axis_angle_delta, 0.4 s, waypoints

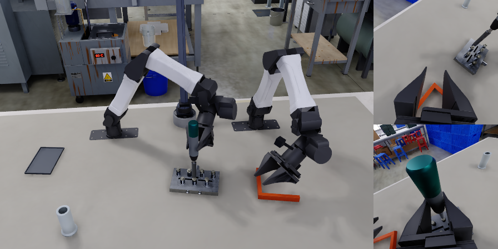R 406 -3 188, 84 -36 -41, -40 -91 -1, 31. L 481 201 109, 29 -71 -64, -93 -37 -2, 40. Camera 1211 -80 847, -81 6 -58, 8 100 -1

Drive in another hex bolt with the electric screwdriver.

right position: -0.2 0.3 -0.5; rotation: 0.93 -0.29 0.24 0.2; gripper: 2.1
left position: 0.0 0.0 0.0; rotation: 0.62 -0.18 -0.77 0.1
